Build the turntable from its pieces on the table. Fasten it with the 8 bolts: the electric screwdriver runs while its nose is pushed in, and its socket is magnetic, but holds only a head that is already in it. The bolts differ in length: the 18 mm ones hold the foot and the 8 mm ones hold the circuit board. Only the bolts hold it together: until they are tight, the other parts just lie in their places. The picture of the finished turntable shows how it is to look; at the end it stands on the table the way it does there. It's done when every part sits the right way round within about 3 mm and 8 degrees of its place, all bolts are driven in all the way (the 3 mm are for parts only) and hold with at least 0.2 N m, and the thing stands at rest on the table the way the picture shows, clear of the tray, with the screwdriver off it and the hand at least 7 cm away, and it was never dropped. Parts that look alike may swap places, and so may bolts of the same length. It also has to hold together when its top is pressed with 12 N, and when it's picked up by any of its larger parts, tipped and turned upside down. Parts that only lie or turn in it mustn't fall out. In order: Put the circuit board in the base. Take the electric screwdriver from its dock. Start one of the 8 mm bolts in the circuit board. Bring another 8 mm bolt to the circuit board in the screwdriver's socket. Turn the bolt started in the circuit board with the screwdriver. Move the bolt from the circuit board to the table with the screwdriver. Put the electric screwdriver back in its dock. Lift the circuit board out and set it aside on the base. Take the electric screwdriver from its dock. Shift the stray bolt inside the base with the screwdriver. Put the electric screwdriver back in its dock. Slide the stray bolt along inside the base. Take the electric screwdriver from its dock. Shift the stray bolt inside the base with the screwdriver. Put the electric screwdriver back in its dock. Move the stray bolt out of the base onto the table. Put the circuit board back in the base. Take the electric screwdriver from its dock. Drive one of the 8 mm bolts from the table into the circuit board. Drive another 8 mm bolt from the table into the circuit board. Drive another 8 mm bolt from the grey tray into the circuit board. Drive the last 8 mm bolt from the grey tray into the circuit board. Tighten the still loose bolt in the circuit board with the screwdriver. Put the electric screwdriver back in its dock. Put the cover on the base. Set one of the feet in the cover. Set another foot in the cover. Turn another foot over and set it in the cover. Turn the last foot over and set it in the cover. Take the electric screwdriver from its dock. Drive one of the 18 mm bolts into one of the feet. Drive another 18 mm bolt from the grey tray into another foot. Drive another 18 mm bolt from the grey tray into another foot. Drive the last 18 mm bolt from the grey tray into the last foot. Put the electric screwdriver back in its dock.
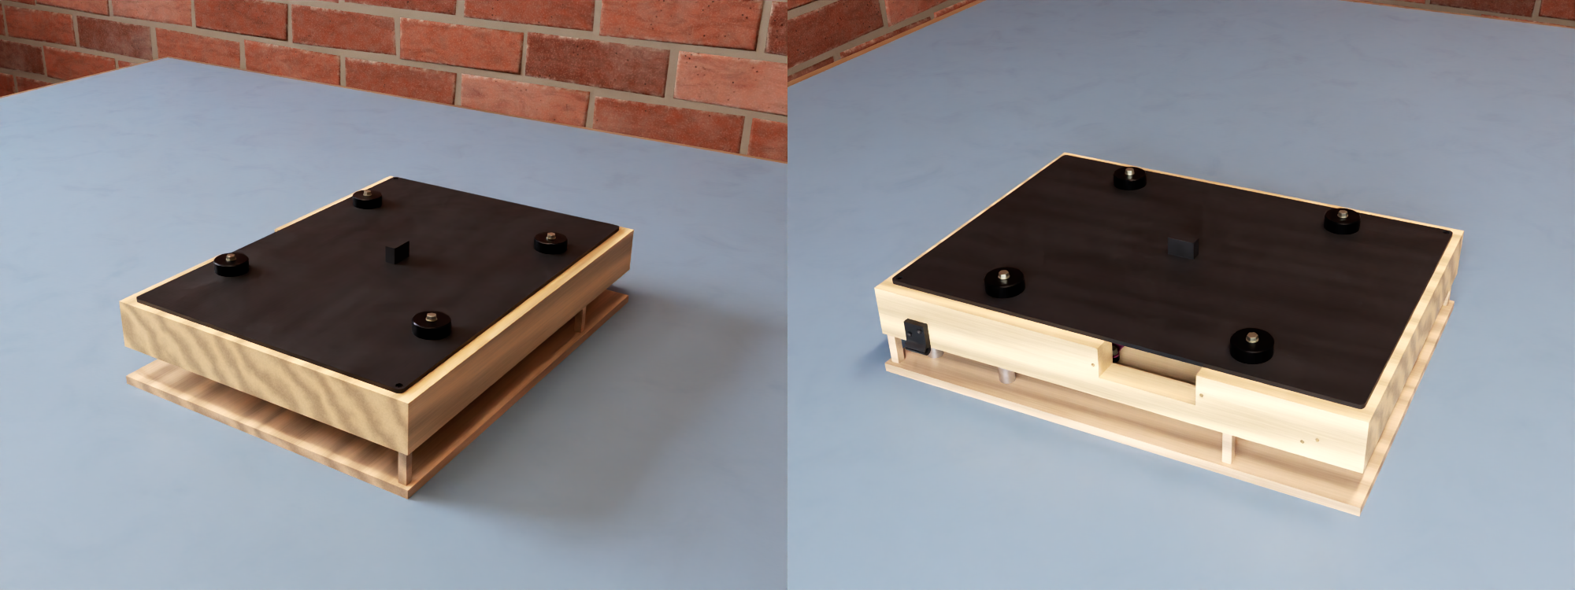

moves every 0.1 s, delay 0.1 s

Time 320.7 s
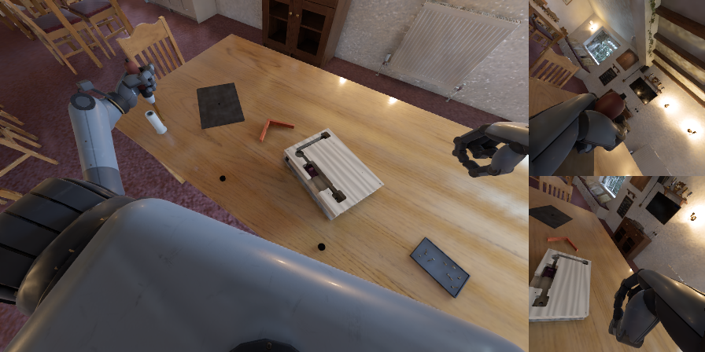C562 R606582301498600500502500600000t518537604i524550604m506544572r487540564e619570195 L418586385593500537537500407000t538442605i524464571m506466570r488469565e413610262 E521562

L540497474501514500500r499488486
L541497473501514500500i501493481
L541497472500514501500
L541497471500514501500m500489487
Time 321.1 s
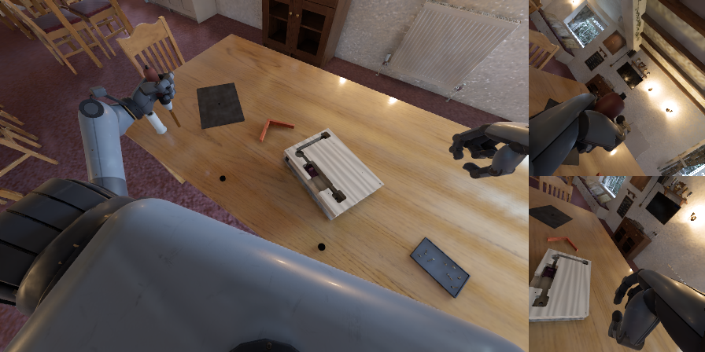C562 R606582301498600500502500600003t517533607i525560609m506544575r487540567e619570195 L439585371599499516516500401000t538442605i524464571m506465570r488469566e416612254 E521562

L541498472501514500500i501493482
L540499474501514500500
L540499474500514500500
L540499473500514501500
